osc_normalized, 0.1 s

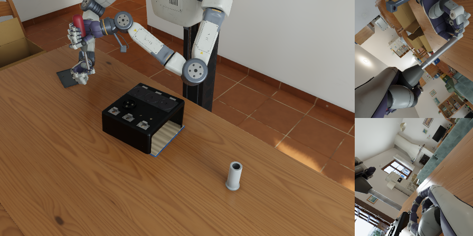R 544 -65 910, 3 99 13, 100 -4 1, 0, tips 18 38 106, 21 50 108, 7 45 62, -10 43 56, -22 42 51. L 602 -61 1079, 100 0 -7, 1 99 17, 0, tips 37 -65 102, 20 -35 73, 6 -33 72, -8 -27 68, -21 -28 67. Base. Camera 1078 919 1611, -55 -50 -66, -67 74 0

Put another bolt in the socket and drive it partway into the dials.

[-0.003, 0.015, 0.012, 0.006, 0.003, 0.004, 1.00, 0.000, 0.000, 0.000, 0.000, 0.000, 0.000, 0.000, 0.000, 0.000, 0.000, 0.000, 0.000, 0.000, 0.000, 0.000, 0.000, 0.000, 0.000, 0.000, 0.000, 0.000, 1.00, 0.000, 0.000, 0.000, 0.000, 0.000, 0.000, 0.000, 0.000, 0.000, 0.000, 0.000, 0.000, 0.000, 0.000, 0.000, 0.000, 0.000, 0.000]
